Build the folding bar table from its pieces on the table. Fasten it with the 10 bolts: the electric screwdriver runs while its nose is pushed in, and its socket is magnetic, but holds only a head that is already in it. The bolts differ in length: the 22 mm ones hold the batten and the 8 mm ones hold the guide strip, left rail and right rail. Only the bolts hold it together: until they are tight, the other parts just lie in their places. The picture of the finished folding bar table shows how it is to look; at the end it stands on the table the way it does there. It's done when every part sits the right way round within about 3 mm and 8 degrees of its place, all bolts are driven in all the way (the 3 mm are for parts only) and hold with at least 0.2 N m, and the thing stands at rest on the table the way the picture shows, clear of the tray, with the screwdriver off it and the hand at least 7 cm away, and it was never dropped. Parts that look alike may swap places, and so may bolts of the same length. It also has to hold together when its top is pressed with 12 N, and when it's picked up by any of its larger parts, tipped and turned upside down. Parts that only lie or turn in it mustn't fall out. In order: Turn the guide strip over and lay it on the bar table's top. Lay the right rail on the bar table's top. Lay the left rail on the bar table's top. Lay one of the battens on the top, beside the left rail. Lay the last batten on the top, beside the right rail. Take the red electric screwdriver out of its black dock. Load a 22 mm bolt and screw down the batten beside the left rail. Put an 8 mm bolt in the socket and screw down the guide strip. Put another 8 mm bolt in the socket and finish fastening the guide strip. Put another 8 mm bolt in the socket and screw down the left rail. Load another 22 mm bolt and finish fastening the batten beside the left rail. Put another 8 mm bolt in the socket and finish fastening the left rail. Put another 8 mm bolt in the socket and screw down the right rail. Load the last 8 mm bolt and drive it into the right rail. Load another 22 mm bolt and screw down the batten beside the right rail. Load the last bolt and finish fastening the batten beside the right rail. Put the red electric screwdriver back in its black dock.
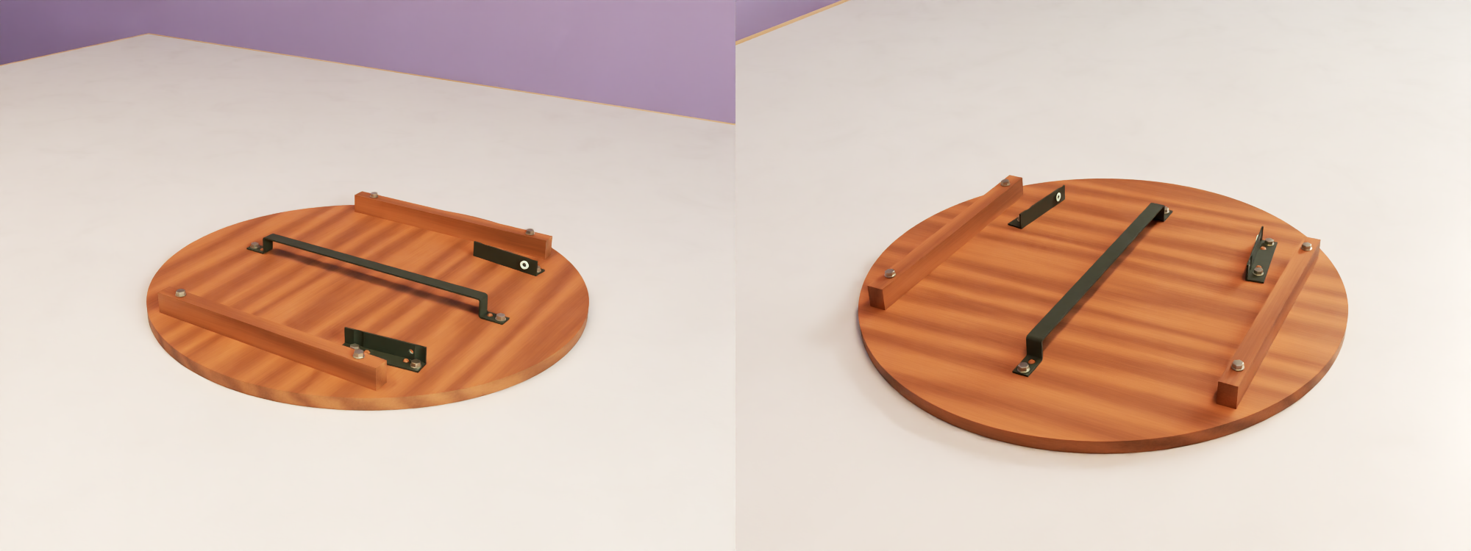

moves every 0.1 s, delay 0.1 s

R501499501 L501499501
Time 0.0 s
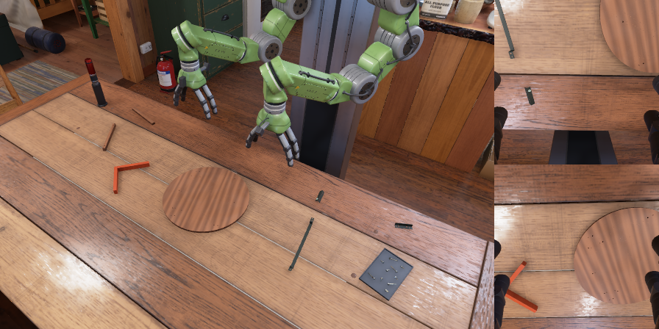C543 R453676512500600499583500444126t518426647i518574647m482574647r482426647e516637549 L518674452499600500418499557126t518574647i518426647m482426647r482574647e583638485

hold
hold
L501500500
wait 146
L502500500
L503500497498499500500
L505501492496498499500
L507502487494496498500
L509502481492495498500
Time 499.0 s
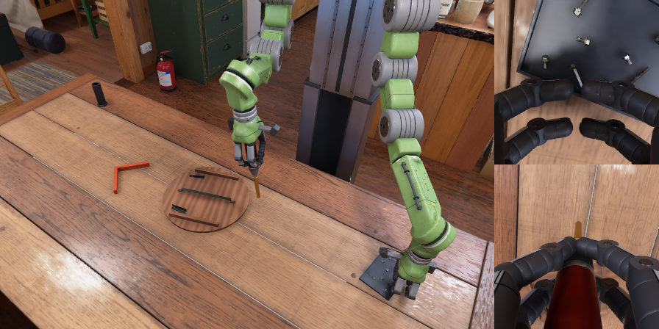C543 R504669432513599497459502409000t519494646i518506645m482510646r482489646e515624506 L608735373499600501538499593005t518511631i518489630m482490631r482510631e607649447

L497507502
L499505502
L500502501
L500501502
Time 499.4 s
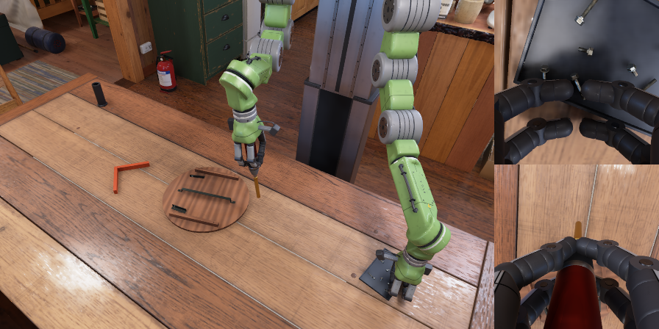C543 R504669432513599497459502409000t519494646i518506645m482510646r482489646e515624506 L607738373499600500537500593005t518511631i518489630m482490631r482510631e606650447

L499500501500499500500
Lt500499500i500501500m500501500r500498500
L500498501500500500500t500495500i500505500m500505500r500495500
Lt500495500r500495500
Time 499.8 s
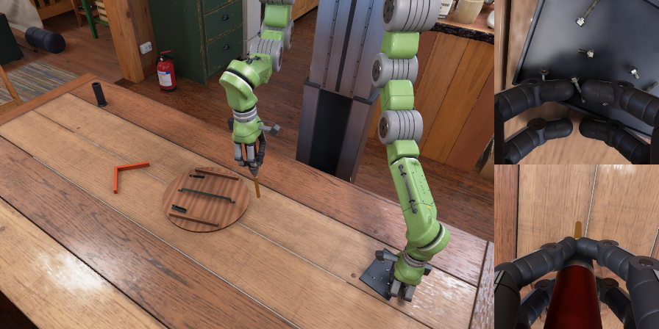C543 R504669432513599497459502409000t519494646i518506645m482510646r482489646e515624506 L607738373499600501537500593004t518510631i518490630m482490631r482510631e606650446

Lt500495500i500505500m500505500r500495500
Lt500500499i500501499m500502499r500498499
L500500501
L500501501
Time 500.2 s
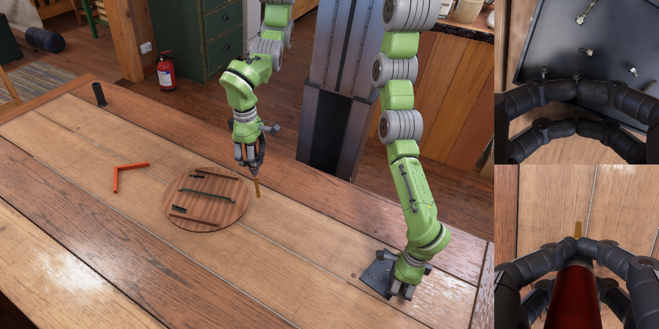C543 R504669432513599497459502409000t519494646i518506645m482510646r482489646e515624506 L607738373498600501537500593000t518507631i518493631m482493631r482506631e606650447

L500501501t500499500i500501500r500498499
L500501501
hold
Lr500498499
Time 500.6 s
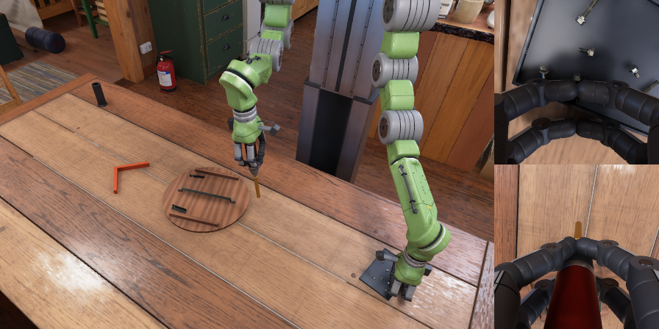C543 R504669432513599497459502409000t519494646i518506645m482510646r482489646e515624506 L607739373498600501537500593000t518507630i518493630m482493631r482506631e606650446

hold
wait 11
Li500502499
Lt500497499i500505498m500506497r500494497
L500500502
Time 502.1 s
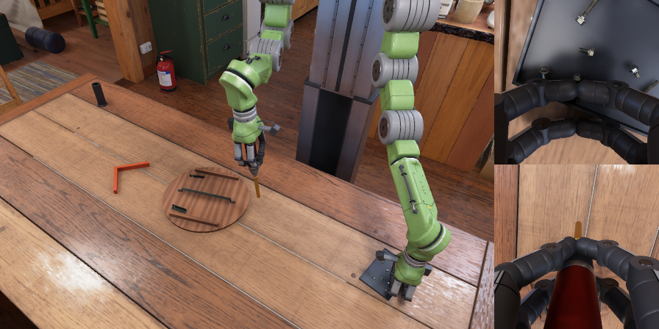C543 R504669432513599497459502409000t519494646i518506645m482510646r482489646e515624506 L607739373498600501537500593000t518507630i518493630m482493631r482506631e606650446

L500497502
L500494501
L499490501t500497498i500506496m500506496r500494496
L499487502t500496498i500507496m500507496r500493496
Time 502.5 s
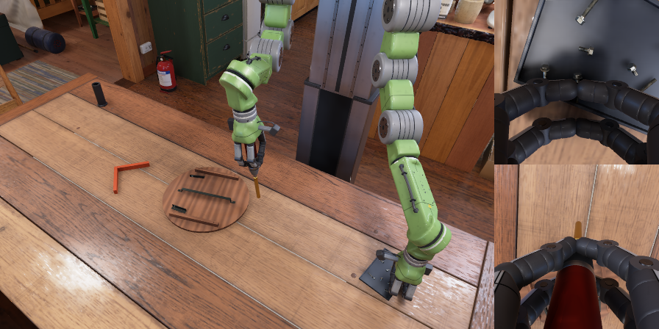C543 R504669432513599497459502409000t519494646i518506645m482510646r482489646e515624506 L607737373498600501537500593000t518506631i518493631m482494631r482506631e606650447

L500487502t500495497i500508495m500508495r500492495
L500489501i500509495r500491495
L500494501
L500497501
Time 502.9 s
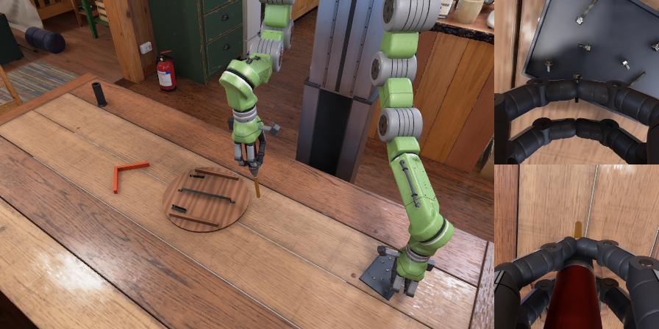C543 R504669432513599497459502409000t519494646i518506645m482510646r482489646e515624506 L607733373499600500537500593000t518506631i518493631m482494630r482505630e606649448

hold
hold
hold
hold
hold
hold
hold
Li500509494
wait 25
L498497502
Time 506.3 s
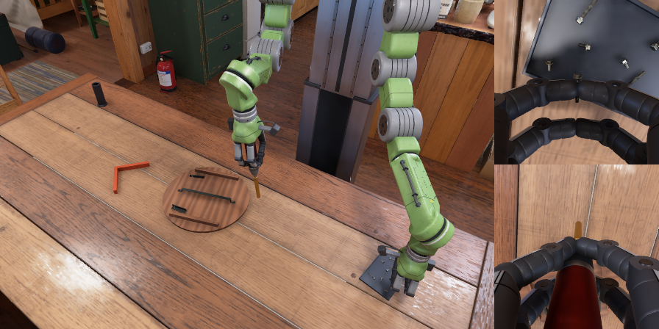C543 R504669432513599497459502409000t519494646i518506645m482510646r482489646e515624506 L607733373499600501537500593000t518506631i518494631m482494630r482505630e606649448

R500499501500501500500 L497495503500500501500
R500499501500503500500 L491493506501500504500
R500498502501505500500 L485492510503499507500
R500498502501506500500 L476490515504499510500
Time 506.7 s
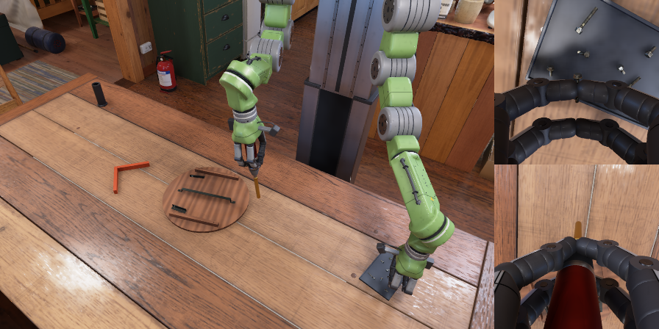C543 R504669432512599497455503411000t519494646i518506645m482510646r482489646e515624506 L604730375493600502537500593000t518506631i518494631m482494630r482505630e606649449

R499498502501507500500 L468489519505499513500
R499499502500508499500e499503499 L460490523506499516500
R499499502500509499500 L456492526507499519500
R500499502501509499500 L454493527507499520500
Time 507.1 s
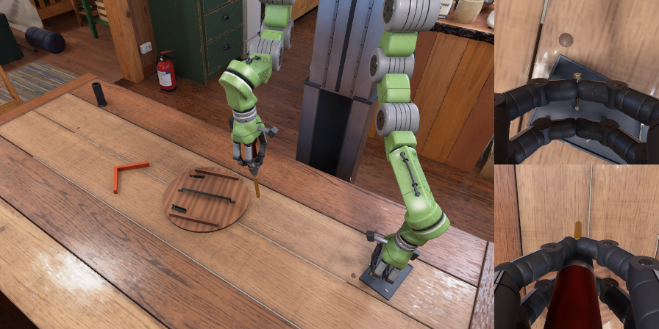C543 R504669432513599497446504416000t519494646i518506645m482510646r482489646e515624506 L588727384473596510535501594000t518506631i518494631m482494630r482505630e605648454

R500498502501509500500 L453493527507499520500
R500498501501509500500 L452492528508499521500
R500499501501509499500 L453493528508498521500
R500498501501509499500e499502498 L453493528507498521500
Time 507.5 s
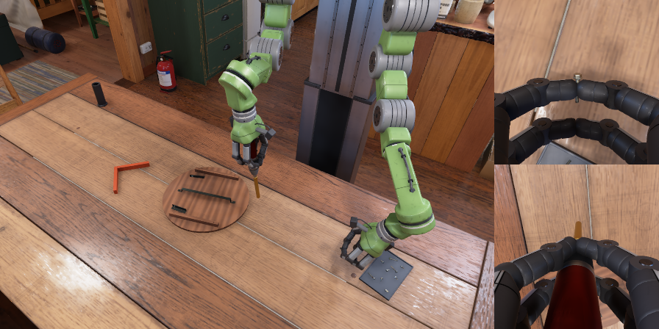C543 R504669432513599497435506424000t519494646i518506645m482510646r482489646e515623506 L568724395447583518533501594000t518506631i518494631m482494630r482505630e604648458

R499498502501509500500 L453494528507498521500
R499499502501509500500 L453494529507499521500
R500499502501509499500e499502499 L452494528506499521500
R500499502501509499500 L452495528506498521500t500496498
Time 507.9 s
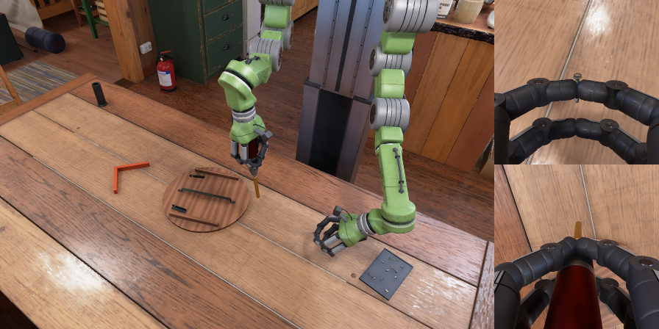C543 R504669432513599497427508432000t519494646i518506645m482510646r482489646e515624506 L550721404429566523531501595000t518506631i518494631m482494630r482505630e603650462

R500498501501509500500 L452495528506498521500
R500498501501509500500 L453494528506499521500
R500499502501509499500 L453494528506499521500
R499499502501509499500 L455494526505498520500
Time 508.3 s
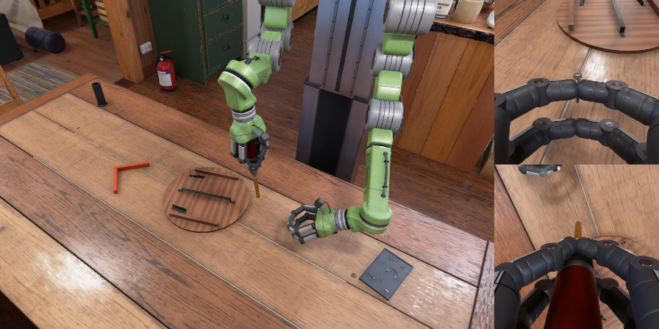C543 R504669432514599497418510444000t519494646i518506645m482510646r482489646e514624506 L528718417411538526529501596000t518506631i518494631m482494630r482505630e600655465

R500498501501509499500e499502499 L459494524505498518500e491505499
R500499501501508500500 L466493521504498515500
R500499501501506500500 L472493517503498513500
R500499502500504500500 L482494511502499509500
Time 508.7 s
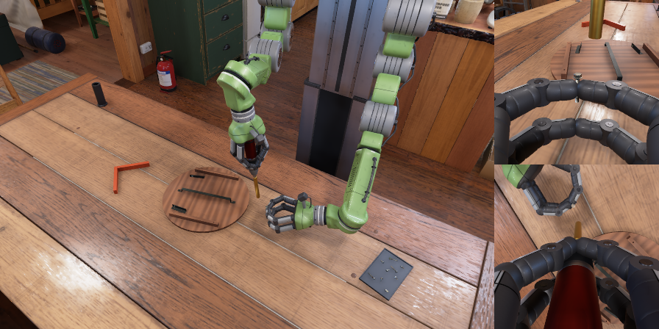C543 R504669432514599497413511453000t519494646i518506645m482510646r482489646e514625506 L514715424405519526527502596000t518506631i518494631m482494630r482505630e598656466

R500498502500503500500 L490495507501500505500
L495496503
R501498501500501500500
L500499501i500509493
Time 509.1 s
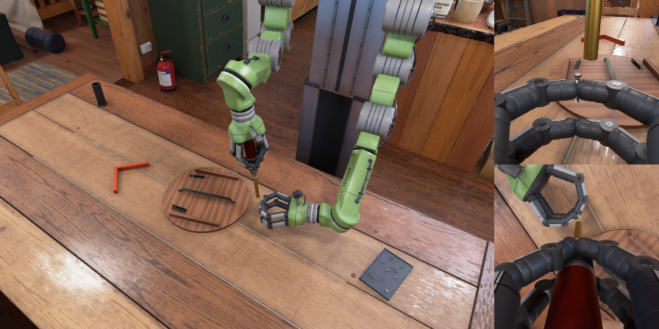C543 R504669432514599496411511456000t519494646i518506645m482510646r482489646e514624506 L509714426404513526526502596000t518506631i518494631m482494630r482505630e596657465

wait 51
Lt500495498i500511492m500510494r500490494
L500499503502499500500t500494496i500513490m500512492r500488492
L499498505505499499500t500493496
L498497507509499498500
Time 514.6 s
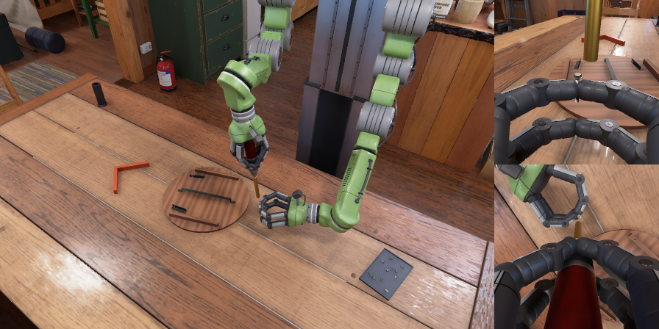C543 R504669432514599496411511456000t519494646i518506645m482510646r482489646e514624506 L510714427404512525526501597000t518506631i518494631m482494630r482505630e596657466

L498496508511499497500
L499497508509498497500
L499497506506499498500
L500498504
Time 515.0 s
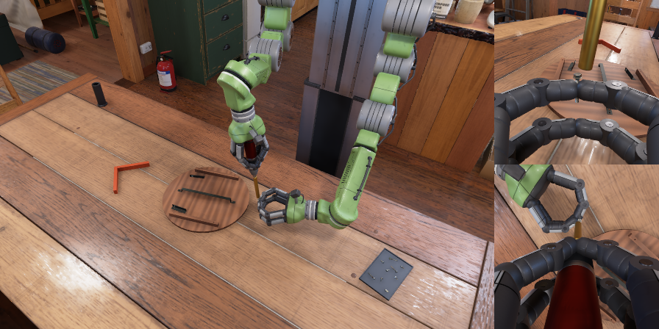C543 R504669432514599496411511456000t519494646i518506645m482510646r482489646e514624506 L509712429404513525524488596000t518506631i518494631m482494630r482505630e597657468

L500496502501500500500
hold
L500497501
hold
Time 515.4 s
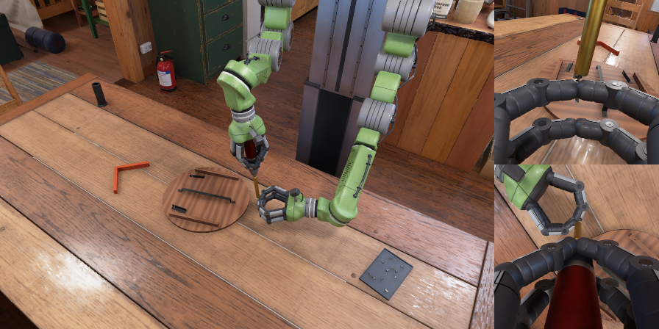C543 R504669432514599496411511456000t519494646i518506645m482510646r482489646e514624506 L509712430404513525523484596000t518506631i518494631m482494630r482505630e597656469

L500497501
hold
L500498501
L500498502
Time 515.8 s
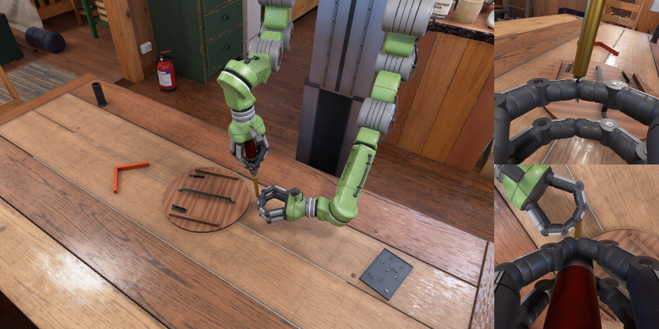C543 R504669432514599496411511456000t519494646i518506645m482510646r482489646e514624506 L508711430404513525523484596000t518506631i518494631m482494630r482505630e597656469

hold
Rm500484493 L501498502
hold
L501499502
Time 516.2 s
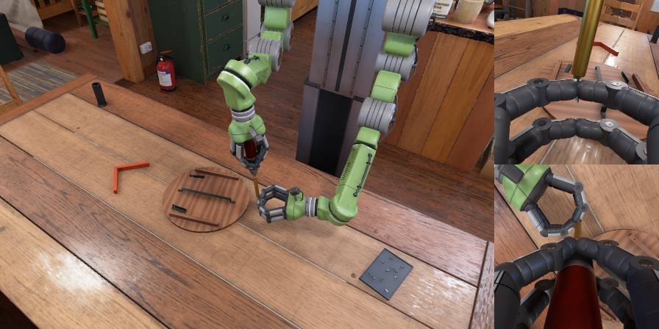C543 R504669432514599496411511456000t519494646i518506645m482510646r482489646e514624506 L509711431404513525523484596000t518506631i518494631m482494630r482505630e598656470

hold
L500499502499500501500
L500499501498500501500
L500499500495501501500
L500499498491501502500
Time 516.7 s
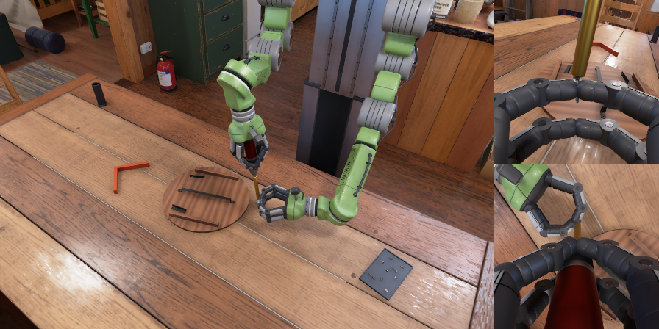C543 R504669432514599496411511456000t519494646i518506645m482510646r482489646e514624506 L509711431404512525524486596000t518506631i518494631m482494630r482505630e598657470

L499498498489502503500t500494497
L499498498490502503500
L499498498494501502500
L500498500i500514489
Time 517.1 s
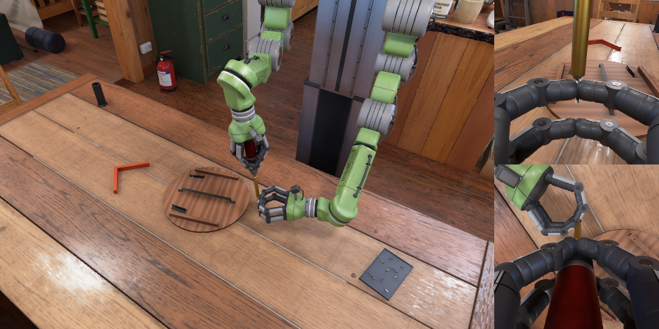C543 R504669432514599496411511456000t519494646i518506645m482510646r482489646e514624506 L508711430404512526526500597000t518506631i518494631m482494630r482505630e597657469

hold
L500498501
hold
hold
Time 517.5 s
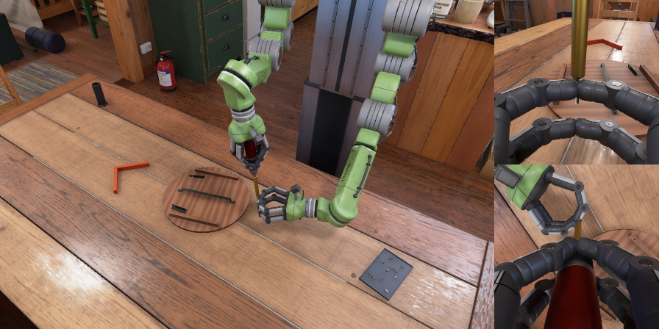C543 R504669432514599496411511456000t519494646i518506645m482510646r482489646e514624506 L508711429404512526526501597000t518506631i518494631m482494630r482505630e597657469

hold
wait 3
R500499501499494500500
R500499501498481501500e499507496
R501499501496469502500 Le500499500
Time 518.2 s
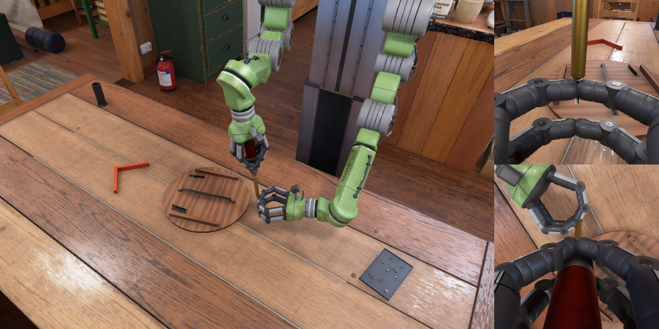C543 R504669432514599497416510446000t519494646i518506645m482510646r482489646e514625506 L508711429404512526526501597000t518506631i518494631m482494630r482505630e597658469

R502500501495463502500
R501499501495465502500
R500500502497473501500
R500498501499490500500
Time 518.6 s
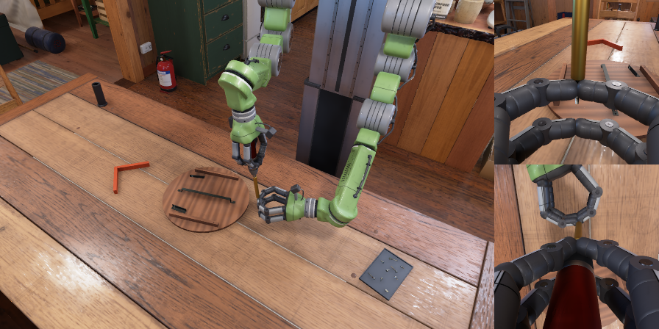C543 R504669432513599497447504415000t519494646i518506645m482510646r482489646e514628505 L508711429404512526526501597000t518506631i518494631m482494630r482505630e597657469

R500498501501514499500
R500498501504534499500e500497501
R500498501506546498500
R500498501507551497500e499494502
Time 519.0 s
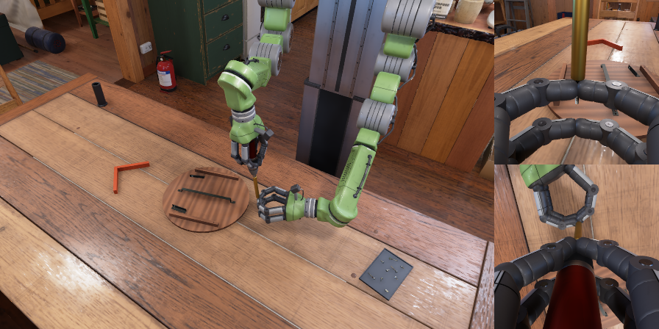C543 R504669432513599497428508431000t519494646i518506645m482510646r482489646e514627505 L508711429404512526526501597000t518506631i518494631m482494630r482505630e597657469

R500498502506552497500e499497502
R500499502506550497500e500502502
R500498502506545498500
R500498501504531498500
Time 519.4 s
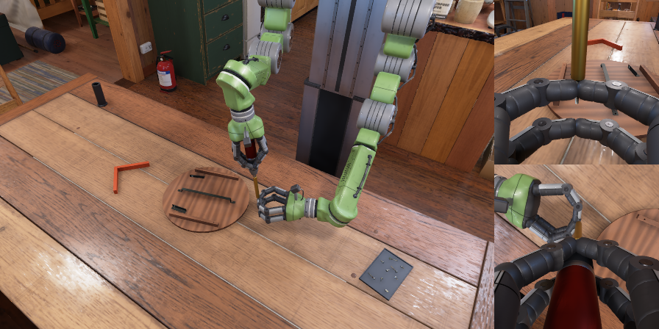C543 R504669431515599496401515505000t519494646i518506645m482510646r482489646e514626506 L508711429404512526526501597000t518506631i518494631m482494630r482505630e597657469

R501498501501508500500
R501499501498486501500
R501498501496471502500e499508496
R500498501495464502500 Le499499499
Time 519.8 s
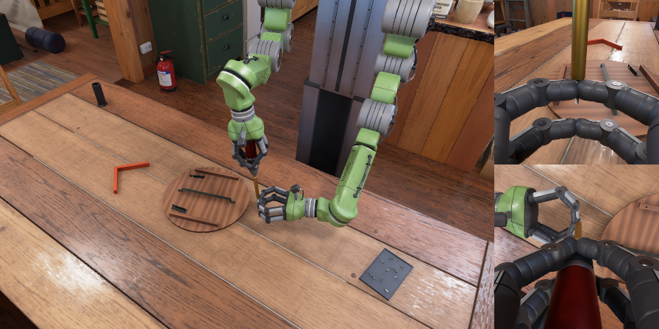C543 R504669431515599496401515495000t519494646i518506645m482510646r482489646e514626506 L508711429404512526526501597000t518506631i518494631m482494630r482505630e598658469

R501499501495463502500
R501498501496471501500
R501499502498485501500 Lt500491494i500511494m500513492r500487492
Lt500492494
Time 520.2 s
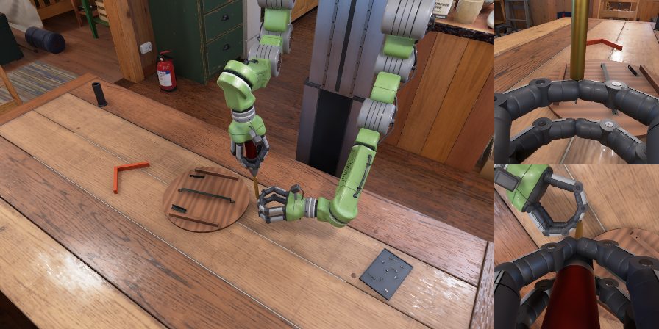C543 R504669432515599496410512457000t519494646i518506645m482510646r482489646e514628505 L508711429404512526526501597000t518506631i518496629m482494630r482505630e597657469

R500499502500500500500
hold
R500499501
hold
